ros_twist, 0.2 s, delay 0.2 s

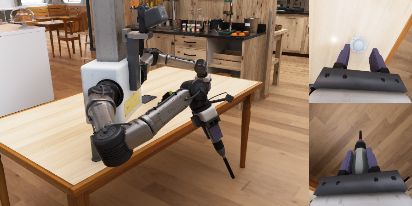R 506 -331 241, 42 0 -91, 52 -82 24, 30. L 341 715 77, 14 33 -93, 97 -24 6, 50. Base. Camera 596 -1358 733, -26 90 -34, 96 27 -3

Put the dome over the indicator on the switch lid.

right_twist: {linear: {x: 0.000, y: 0.002, z: 0.000}, angular: {x: 0.00, y: 0.00, z: 0.00}}
right_gripper: {position: 0.000}
left_twist: {linear: {x: 0.008, y: 0.005, z: -0.019}, angular: {x: -0.37, y: 0.15, z: 0.10}}
left_gripper: {position: 0.050}
cmd_vel: {linear: {x: 0.000, y: 0.000}, angular: {z: 0.00}}
